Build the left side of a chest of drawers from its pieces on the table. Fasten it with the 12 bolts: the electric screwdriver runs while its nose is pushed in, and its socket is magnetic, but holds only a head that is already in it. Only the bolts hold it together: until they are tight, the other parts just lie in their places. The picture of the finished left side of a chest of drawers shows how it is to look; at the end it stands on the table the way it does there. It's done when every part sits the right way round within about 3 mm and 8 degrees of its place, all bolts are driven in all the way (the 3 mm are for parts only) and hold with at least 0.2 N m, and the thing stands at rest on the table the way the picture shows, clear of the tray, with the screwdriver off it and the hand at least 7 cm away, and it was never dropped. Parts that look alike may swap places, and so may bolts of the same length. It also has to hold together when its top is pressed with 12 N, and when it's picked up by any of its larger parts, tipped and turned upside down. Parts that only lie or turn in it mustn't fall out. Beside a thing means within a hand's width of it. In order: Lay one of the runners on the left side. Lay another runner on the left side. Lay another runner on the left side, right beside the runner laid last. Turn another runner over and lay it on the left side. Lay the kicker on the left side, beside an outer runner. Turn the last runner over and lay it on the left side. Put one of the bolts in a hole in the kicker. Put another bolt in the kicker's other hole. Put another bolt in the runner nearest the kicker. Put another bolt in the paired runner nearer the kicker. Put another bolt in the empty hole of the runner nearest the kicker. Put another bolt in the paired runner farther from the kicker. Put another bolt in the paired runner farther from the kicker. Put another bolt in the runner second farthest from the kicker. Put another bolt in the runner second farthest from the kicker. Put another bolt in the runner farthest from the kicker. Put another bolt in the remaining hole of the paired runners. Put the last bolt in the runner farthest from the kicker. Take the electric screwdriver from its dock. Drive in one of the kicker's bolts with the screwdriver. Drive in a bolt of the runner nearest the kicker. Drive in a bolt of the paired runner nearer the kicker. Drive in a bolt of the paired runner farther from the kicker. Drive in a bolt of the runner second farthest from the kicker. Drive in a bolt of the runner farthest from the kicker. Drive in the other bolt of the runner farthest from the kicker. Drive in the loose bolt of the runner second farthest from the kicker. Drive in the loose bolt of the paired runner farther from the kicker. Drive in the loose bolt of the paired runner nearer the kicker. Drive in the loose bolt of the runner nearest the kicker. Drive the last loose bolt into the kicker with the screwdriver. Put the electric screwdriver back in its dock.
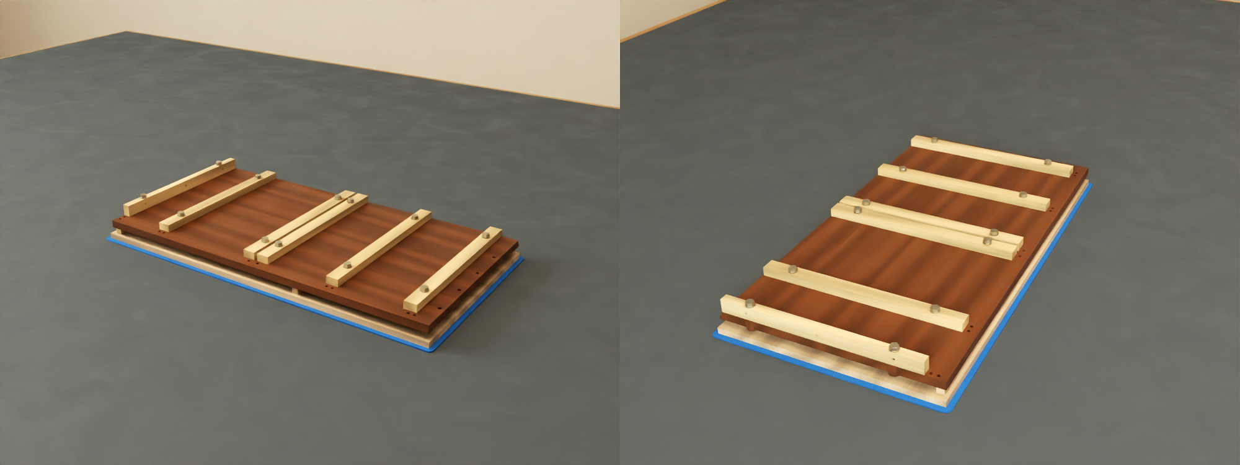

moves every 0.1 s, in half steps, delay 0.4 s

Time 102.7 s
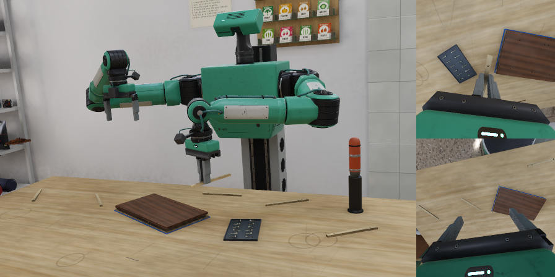C511 R418556654500600500591500458110e379540729 L489598574501600500436500577010e581549585

L454566516
L471562509
L485544505
L495522503
L501506502
